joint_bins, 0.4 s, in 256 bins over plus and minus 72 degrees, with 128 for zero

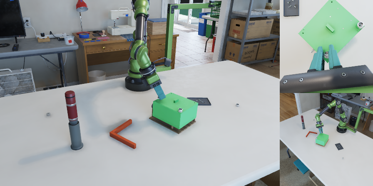R joints 19 22 -7 106 13 73 41, 391 -75 131, 13 44 -89, 96 -28 0, 17. Camera 1163 -548 581, -81 39 -44, 43 90 1

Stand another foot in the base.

154 144 137 124 143 160 86 0
